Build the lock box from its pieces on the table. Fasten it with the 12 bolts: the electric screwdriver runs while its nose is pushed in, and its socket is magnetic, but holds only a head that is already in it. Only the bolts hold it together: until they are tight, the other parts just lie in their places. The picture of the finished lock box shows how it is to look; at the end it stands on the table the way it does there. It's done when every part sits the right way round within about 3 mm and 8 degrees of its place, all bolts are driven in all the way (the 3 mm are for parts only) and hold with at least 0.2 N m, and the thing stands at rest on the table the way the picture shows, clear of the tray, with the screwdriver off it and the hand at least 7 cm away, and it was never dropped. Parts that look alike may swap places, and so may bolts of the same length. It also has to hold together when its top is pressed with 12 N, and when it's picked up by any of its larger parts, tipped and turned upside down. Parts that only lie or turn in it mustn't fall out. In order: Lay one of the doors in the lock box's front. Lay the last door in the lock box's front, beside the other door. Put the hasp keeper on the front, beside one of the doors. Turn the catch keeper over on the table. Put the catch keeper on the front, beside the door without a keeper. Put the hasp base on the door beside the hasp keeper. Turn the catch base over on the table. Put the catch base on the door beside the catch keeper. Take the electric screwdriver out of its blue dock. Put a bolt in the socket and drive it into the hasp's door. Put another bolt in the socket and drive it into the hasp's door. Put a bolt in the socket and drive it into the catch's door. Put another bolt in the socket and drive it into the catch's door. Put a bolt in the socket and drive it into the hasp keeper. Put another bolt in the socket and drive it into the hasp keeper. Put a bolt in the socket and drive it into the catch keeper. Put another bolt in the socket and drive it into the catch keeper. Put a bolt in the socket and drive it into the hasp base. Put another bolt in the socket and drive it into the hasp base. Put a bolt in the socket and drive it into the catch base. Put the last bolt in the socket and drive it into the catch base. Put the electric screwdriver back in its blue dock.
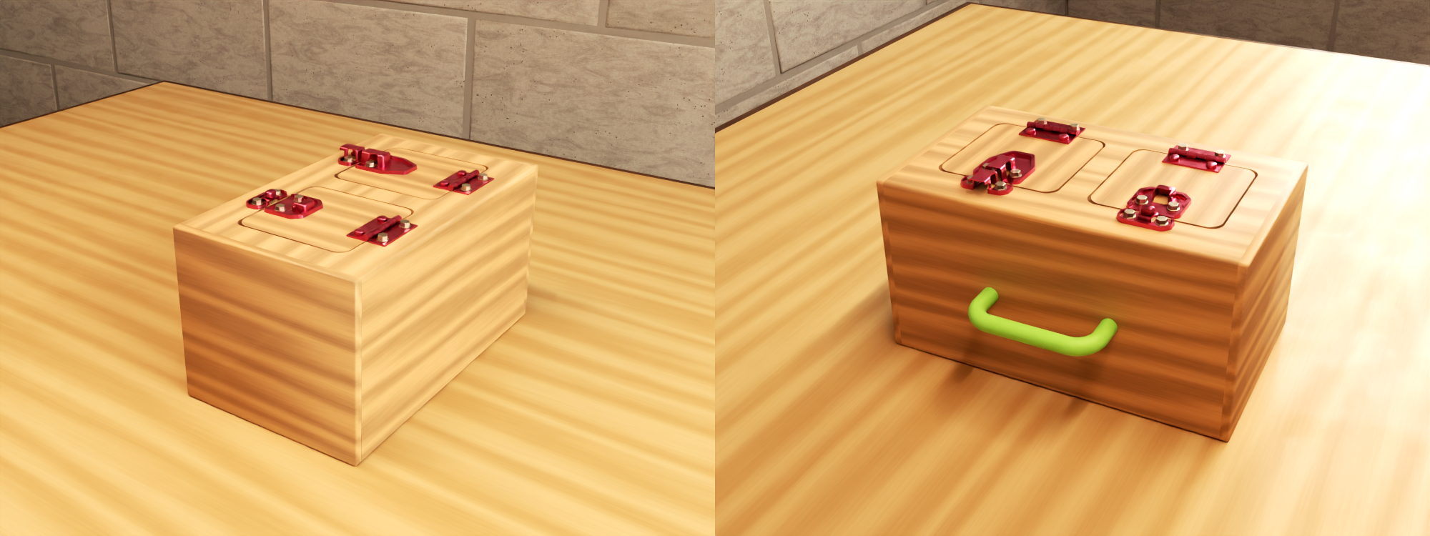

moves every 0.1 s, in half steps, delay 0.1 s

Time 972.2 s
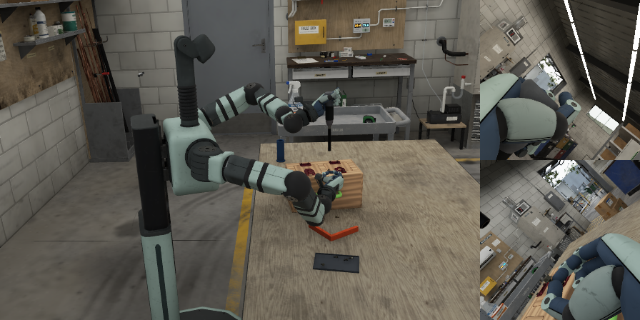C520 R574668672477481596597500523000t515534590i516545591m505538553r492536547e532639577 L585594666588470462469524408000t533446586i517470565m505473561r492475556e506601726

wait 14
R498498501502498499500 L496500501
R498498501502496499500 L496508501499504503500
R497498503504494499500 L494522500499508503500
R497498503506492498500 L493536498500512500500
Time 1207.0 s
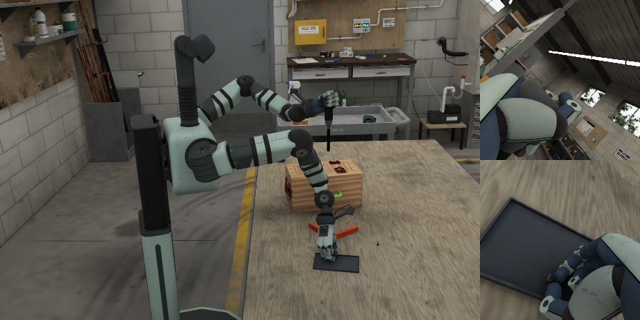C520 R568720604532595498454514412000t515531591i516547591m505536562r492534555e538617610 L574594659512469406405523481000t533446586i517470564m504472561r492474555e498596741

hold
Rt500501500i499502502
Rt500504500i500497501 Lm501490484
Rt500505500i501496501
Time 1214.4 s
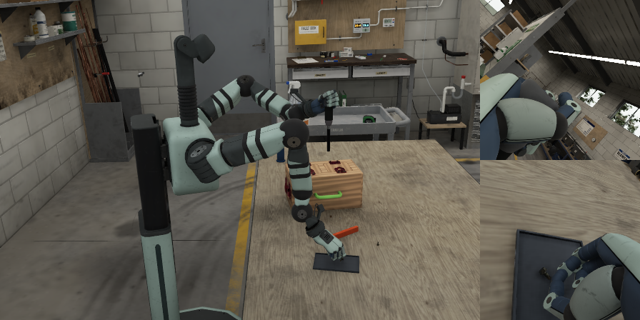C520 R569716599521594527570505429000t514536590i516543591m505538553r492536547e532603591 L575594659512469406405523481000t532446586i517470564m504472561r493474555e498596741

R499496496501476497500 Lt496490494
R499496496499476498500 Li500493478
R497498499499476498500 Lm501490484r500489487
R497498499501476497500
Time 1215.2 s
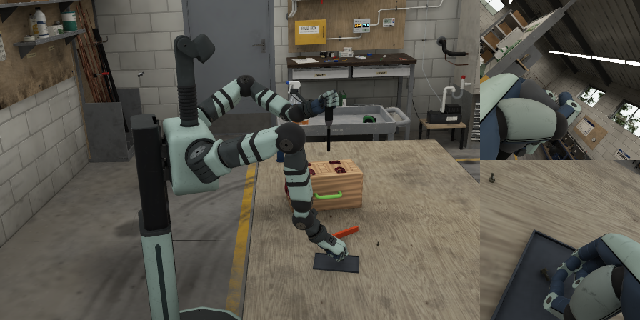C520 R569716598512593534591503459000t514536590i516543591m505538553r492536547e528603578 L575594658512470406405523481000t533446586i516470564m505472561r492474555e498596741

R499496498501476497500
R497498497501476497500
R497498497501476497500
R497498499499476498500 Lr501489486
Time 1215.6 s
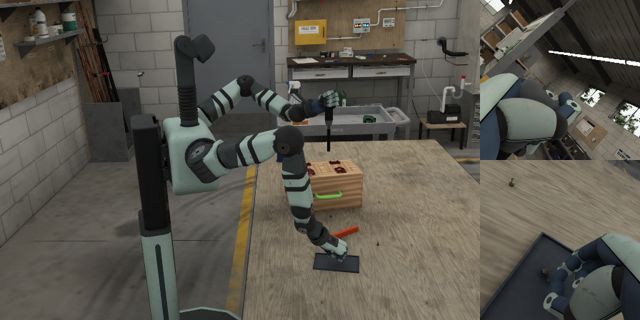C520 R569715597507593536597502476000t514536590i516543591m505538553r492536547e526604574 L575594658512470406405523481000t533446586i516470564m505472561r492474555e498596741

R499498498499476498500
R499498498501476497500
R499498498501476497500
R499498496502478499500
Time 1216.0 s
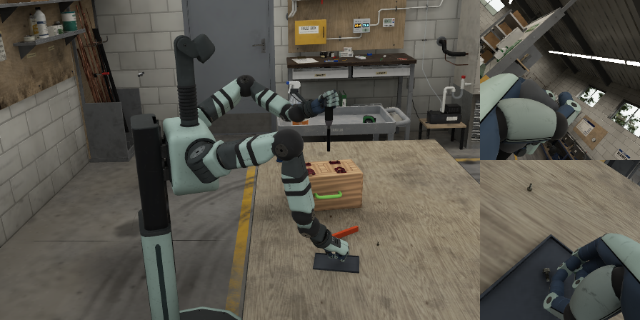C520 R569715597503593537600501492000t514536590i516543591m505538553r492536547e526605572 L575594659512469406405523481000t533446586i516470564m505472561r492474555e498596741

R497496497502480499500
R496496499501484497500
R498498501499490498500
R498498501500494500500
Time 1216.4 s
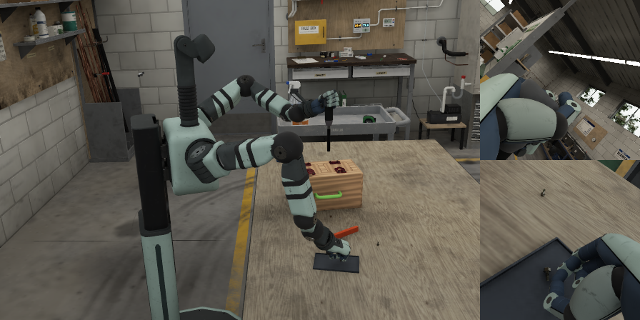C520 R569715596498593538600500505000t514536590i516543591m505538553r492536547e525606570 L575594658512470406405523481000t533446586i516470564m505472561r492474555e498596741

hold
hold
Li501494478
hold
hold
hold
hold
hold
hold
hold
hold
hold
hold
Lt496490494
hold
hold
hold
Lm500489484r502489486
hold
hold
hold
hold
Li500493478
hold
hold
hold
Lr501489486
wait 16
Lm501489485
hold
hold
Li501494478
hold
hold
hold
hold
Lm500490484
hold
hold
hold
hold
hold
hold
hold
hold
hold
hold
hold
Li500493478
hold
Lm501490484
hold
hold
hold
hold
hold
hold
hold
hold
hold
hold
hold
hold
hold
hold
hold
Lm500490483
hold
hold
hold
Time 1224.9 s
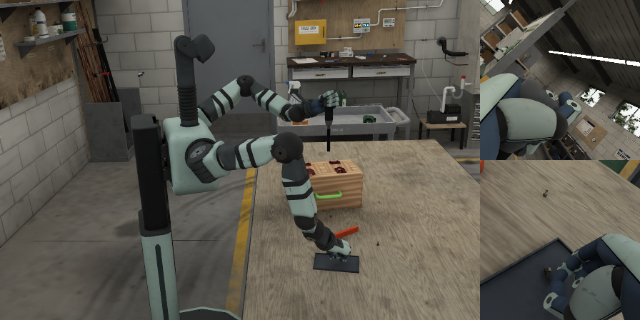C520 R569715596497593538600500507000t514536590i516543591m505538553r492536547e525607570 L575594658512470406405523481000t533446586i517470564m504472561r492474555e498596741

hold
hold
Li501494478
hold
hold
hold
hold
hold
hold
Lr501489485
hold
Lm501490484
hold
hold
hold
hold
hold
hold
Li500493478r501489486
hold
hold
hold
hold
hold
Lm500490484
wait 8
Lt495490494
hold
hold
hold
hold
hold
R499498503500502500500
R499498503498510501500t501503498i500498498m500500502r500499502
R499498503497518499500t501497500i499504500m500499503r500498505 Li501494478
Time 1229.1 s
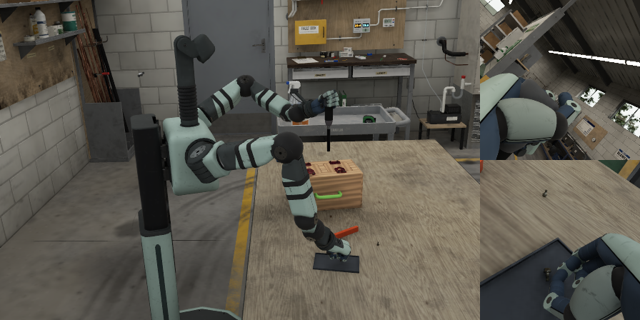C520 R569715596498593538600500504000t514536590i516543591m505538553r492536547e526606571 L575594658512470406405523481000t532446586i516470564m504472561r492474555e498596741

R499498504497532499500t501493501i499507501m500499508r500499506
R502500506496546499500i499507501m500499505r500500505 Lt496490494
R503502508494558502500r500499504e515488537
R503502509492564503500m500500502
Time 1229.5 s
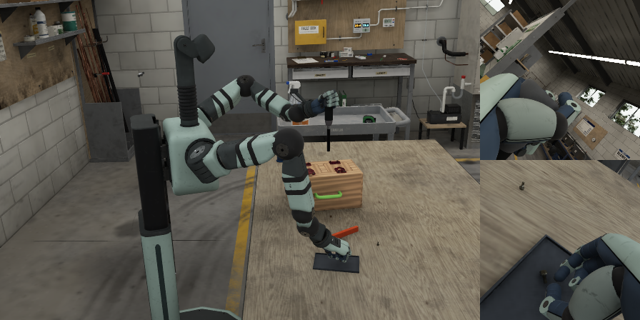C520 R570716597508593535598500478000t515530591i515549591m505536560r492535553e526605573 L575594658512470406405523481000t532446586i517470564m504472561r492474555e498596741

R505500509492566503500t500499500 Lm501489484
R506500511492564503500
R507502508494556502500m500500502
R506508504496546501500
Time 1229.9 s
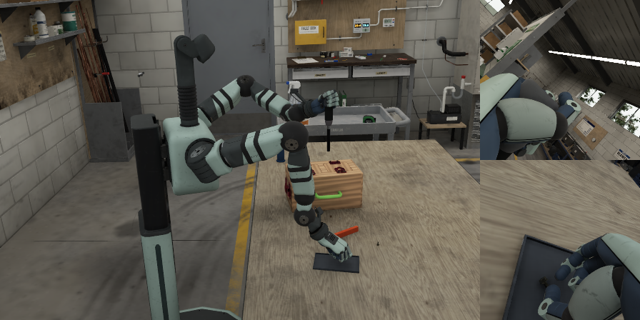C520 R572716599520595523575500434002t515529591i515550591m506536561r492533555e533605589 L575594659512469406405523480000t533446586i517470564m505472561r492474555e498596741

R501514502496532501500
R498516501498518501500
R498512501498508501500
R500508500
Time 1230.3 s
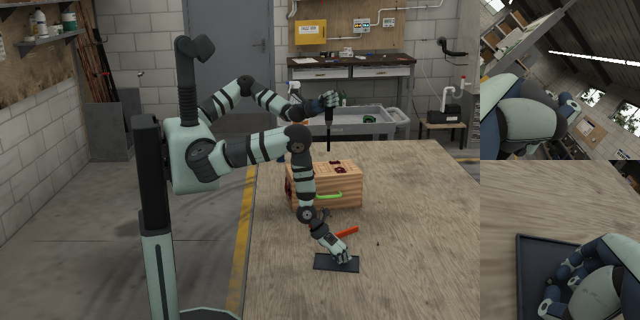C520 R573720598523596518563499422002t515529591i515550591m506536563r492533555e535609595 L575594659512469406405523481000t533446586i517470564m505472561r492474555e498596741

R498506501
hold
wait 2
Li500493478
Rt499499501
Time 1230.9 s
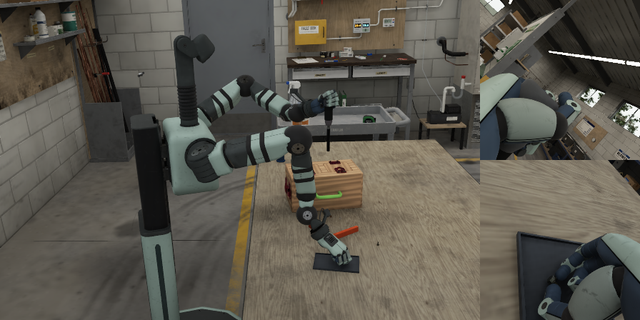C520 R573720599523596518563499422002t515529590i515550592m506536563r492533555e536610596 L574594659512469406405523481000t533446586i516470564m505472561r492474555e498596741

Ri500500501
Rt499498501
hold
Rt500500501i500499500
Rt500501500i500498499
R496502501t501504499i501496498m500500498r500501499
Rt500507497i501493497m500500497r500500497
Rt500507497i501494497
R497500499t499498502i499503502m500501502r500500502
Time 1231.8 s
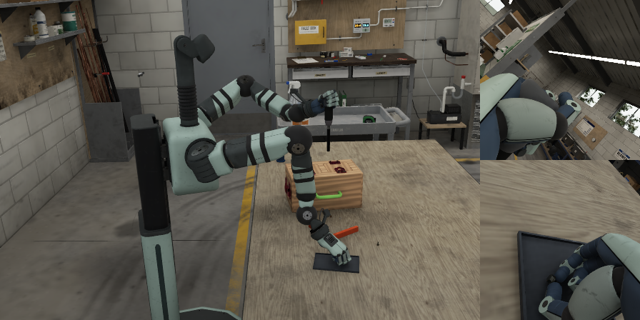C520 R573720599523596518563499422000t515532589i516546590m506536561r492534554e536610596 L575594659512469406405523481000t533446586i516470564m505472561r492474555e498596741

Ri500502502
Rt500500501i500499500m500500501r500500501 Lt496490494
Rt500502499i500496499m500500498r500500498
Rt500503499
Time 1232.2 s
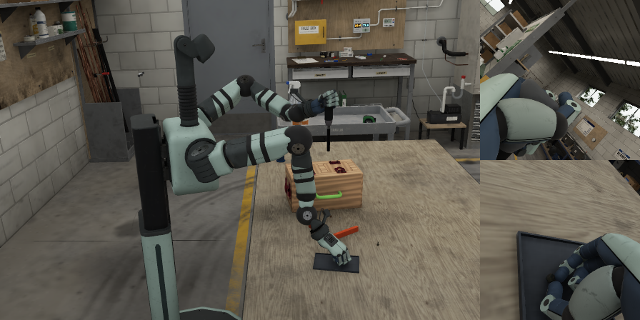C520 R573720599523596518563499422000t515533589i516546591m506537562r492534555e536610596 L574594659512469406405523481000t533446586i516470564m505472561r492474555e498596741

Rt500502499m500500497r500500498
Rm500500497r500500498 Lm500489485
Rt500503499i500497499r500500498
Rt500504499i501496499m500500497r500500498
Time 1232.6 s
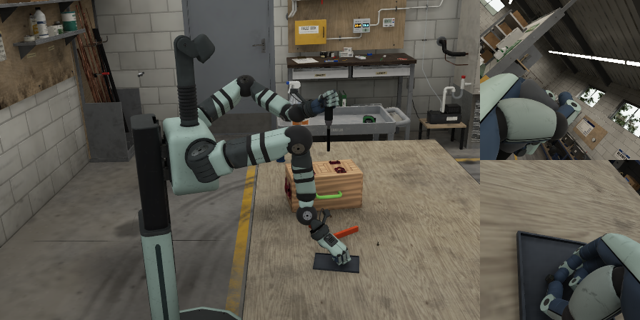C520 R573720599523596518563499422000t515533589i516545591m506537558r492534552e536610596 L575594659512469406405523481000t533446586i516470564m505472561r492474555e498596741

Rt500505498i501495498r500501498
Rm500500498
Rt501506497i501494496m500500498r500501498
Rr500501498 Lm500490484r501489487
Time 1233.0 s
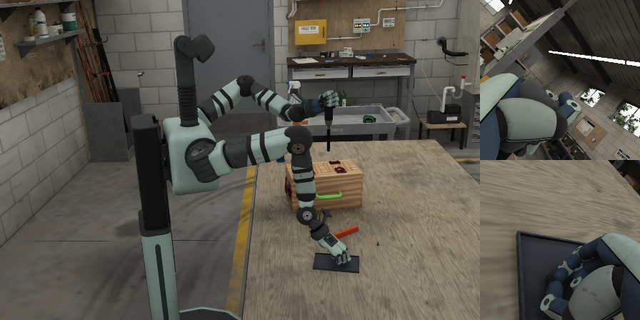C520 R573720598523596518563499422000t515533589i516545591m506537556r492535550e536610596 L574594659512469406405523481000t533446586i516470564m504472561r492474555e498596741

R498498501m500501498 Li501494478
R498494501i501494497r500501498
R498488501
R496484501
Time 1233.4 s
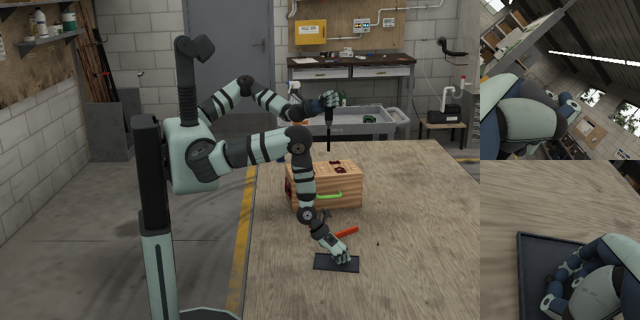C520 R573720599523596518563499422000t515533589i516545591m506538553r492536547e535609596 L575594659512469406405523481000t533446586i517470564m504472561r492474555e498596741

R496484501m500500499 Lm501490484
R498486501
R500490500
R498494501
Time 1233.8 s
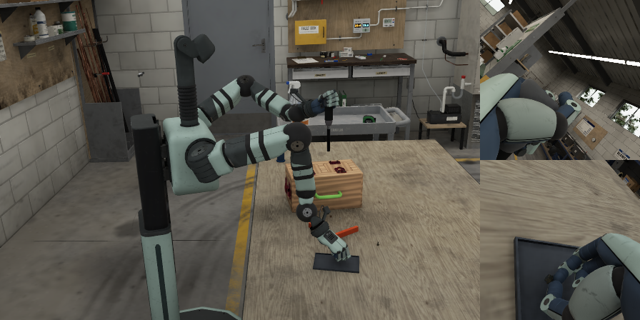C520 R573717599523596518563499422000t515533589i516544591m506538553r492536547e535607595 L574594659512469406405523481000t533446586i517470564m505472561r492474555e498596741

hold
hold
Lr501489486
hold
hold
hold
hold
hold
hold
hold
Li500493478
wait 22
Li501494478m500490483
hold
hold
Ri501494496
hold
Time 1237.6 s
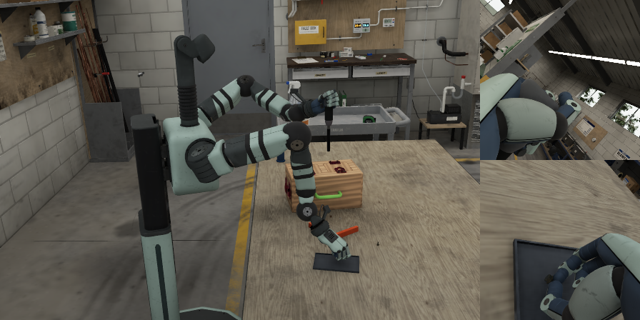C520 R573717599523596518563499422000t515533589i516544591m506538552r492536547e534607595 L575594659512469406405523481000t533446586i517470564m504472561r492474555e498596741

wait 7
Lm501490484
hold
hold
hold
hold
hold
Li500493478
L496494501
R497496499 L496490501
R498490501502500499500 L501484502
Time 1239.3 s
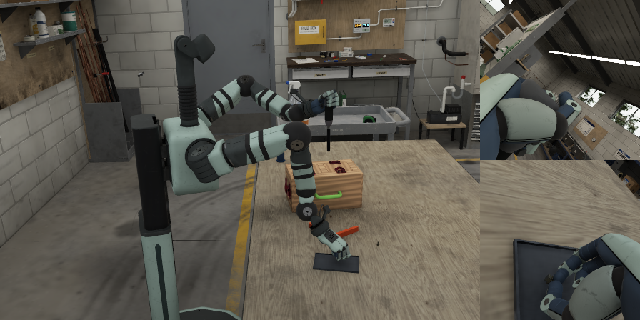C520 R573717599523596518563499422000t515533589i516544591m506538552r492536547e534607595 L575594659512470406405523481000t533446586i516470564m505472561r492474555e498596741

R497484503 L508480504
R498476507505496496500 L522474508
R501468510508494491500 L535472511
R503458514511492488500 L542476513
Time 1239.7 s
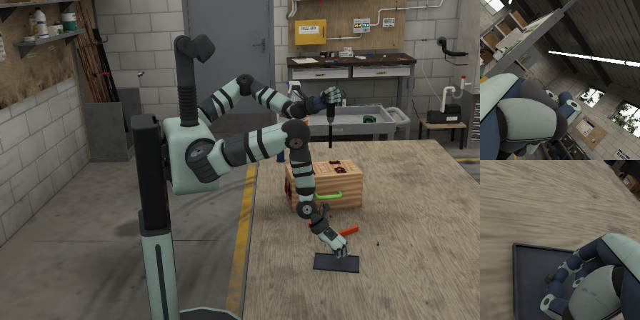C520 R573714599524595520564500423000t515533589i516544591m506538552r492536547e533604594 L577590659512469406405523481000t533446586i516470564m505472561r492474555e498595740

R502450518512488485500 L545482514
R500444519514486485500 L536488513
R498444520516486484500 L522492509
R499442522516488484500 L511494507
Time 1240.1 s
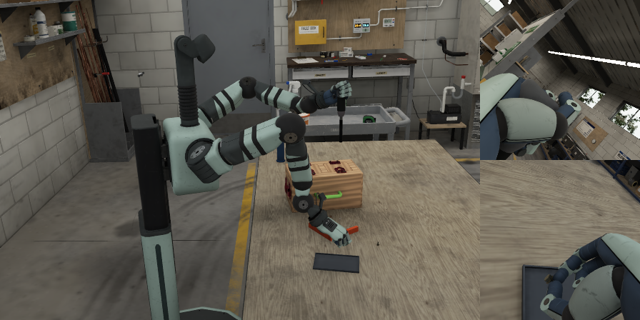C520 R574702603532589532571500429000t515533589i516544591m506538552r492536547e527595584 L588587662512470405405523481000t533446586i516470564m505472561r492474555e501598736

R499442522516488484500
R499444522516486486500 L496496501
R499444523518486485500
R501444523518486485500
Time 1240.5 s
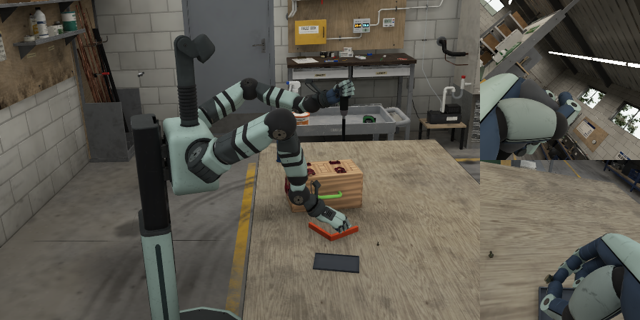C520 R575692608537582543576500435000t515533589i516544591m506538552r492536547e520591576 L589586663512470405405523481000t533446586i516470564m505472561r492474555e501598736

R501444523519486487500 L496498501
R501446523519486487500e462508443
R501446523519486487500
R503446522519486487500
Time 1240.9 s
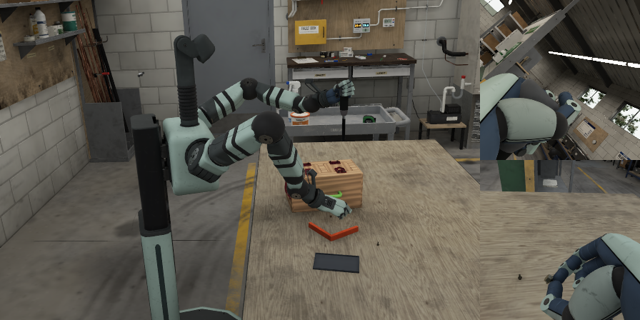C520 R576680613540571558582500443000t515533589i516544591m506538552r492536547e511590564 L589586662512470405405523481000t533446586i516470564m505472561r492474555e502598736

R503444520519488487500
R501446523521488489500 Lm500490484
R500448525521486489500
R502458531520486489500 Li501494478
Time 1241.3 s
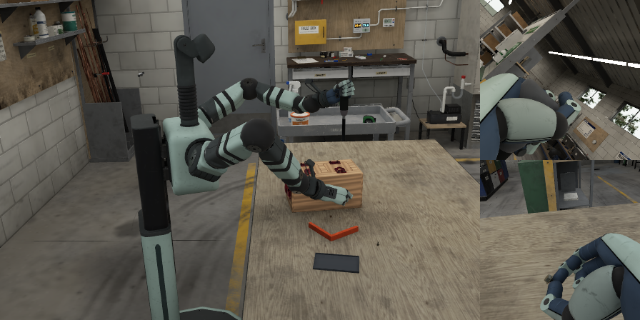C520 R577668618539559571587500451000t515533589i516544591m506538552r492536547e504593556 L589586662512470405405523481000t533446586i516470564m505472561r492474555e502598736

R506468538520486491500
R510480547520486491500
R509488552520486491500
R508496554520488491500
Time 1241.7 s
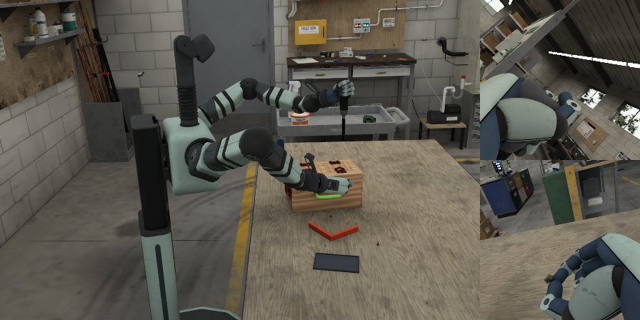C520 R578661626535544582592500461000t515533589i516544591m506538552r492536547e505598553 L589586662512470405405523481000t533446586i517470564m504472561r492474555e502598736

R508500556523488492500
R507500559523486492500
R507500559521486493500
R506500557521488493500
